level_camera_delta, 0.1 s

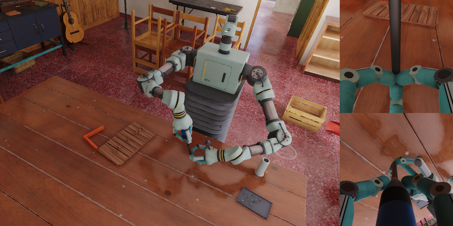R 149 812 787, 32 94 -6, 94 -33 -10, 22, tips 0 -19 146, 15 8 146, -19 8 146. L 183 930 775, -87 41 26, 5 -46 89, 0, tips 0 8 132, 7 -5 132, -6 -4 131. Base. Camera 997, 5 64 77, 100 -8 0

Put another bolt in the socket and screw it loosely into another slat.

R500499501489465503485t498521488i480488487m528480479 L500499500t500498498i497502498m502501499 B500500500
